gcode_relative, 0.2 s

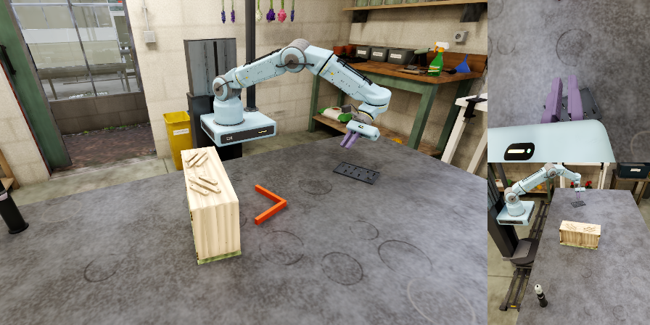R 652 210 134, 13 -71 -69, -98 -19 1, 10. Base. Camera 1268 -449 521, -81 35 -48, 41 91 -2

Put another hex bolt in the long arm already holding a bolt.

G91 G1 X4.3 Y35.8 Z-24.4 A-3.4 B-0.5 C4.4 S10.3
